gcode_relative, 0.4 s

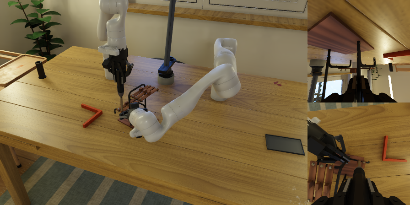R 446 -62 246, 0 -1 -100, -10 -100 1, 30. L 472 -6 96, -69 -59 -42, 64 -76 0, 6. Camera 1344 449 814, -77 -30 -57, -36 93 -1

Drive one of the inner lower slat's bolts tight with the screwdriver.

T1 G91 G1 X0.3 Y0.0 Z-1.4 A0.0 B0.0 C0.0 S20.5
T2 G91 G1 X0.0 Y0.0 Z0.0 A0.0 B0.0 C0.0 S0.0
